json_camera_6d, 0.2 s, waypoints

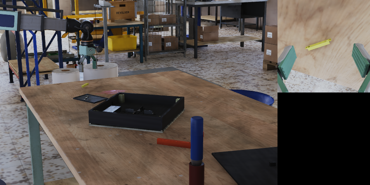R -269 -120 2458, 1 97 26, -62 21 -75, 91. Base. Camera 583, -2 -97 -25
{"arm": {"position": [-0.269, -0.120, 2.458], "rotation": [0.783, 0.149, -0.604, -0.622, 0.210, -0.755], "gripper": 0.091}, "base": [0.000, 0.000, 0.000]}

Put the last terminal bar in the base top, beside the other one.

{"arm": {"position": [-0.285, -0.115, 2.489], "rotation": [0.901, 0.098, -0.423, -0.434, 0.239, -0.869], "gripper": 0.091}, "base": [0.000, 0.000, 0.000]}
